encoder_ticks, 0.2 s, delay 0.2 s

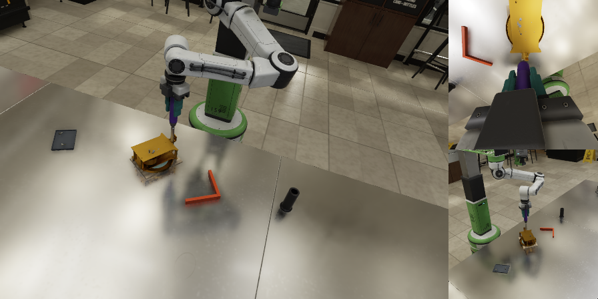R joints -57 75 95 124 -75 -94 -44, 658 -35 237, 0 0 -100, -39 -92 0, 30. Torso joints 507. Base. Camera 1426 272 846, -73 -9 -68, -28 95 17
1400,2902,3133,3458,1200,977,1548,30,507,0,0,2048

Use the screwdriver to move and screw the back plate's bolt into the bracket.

1399,2900,3137,3455,1200,977,1550,1,506,0,0,2048
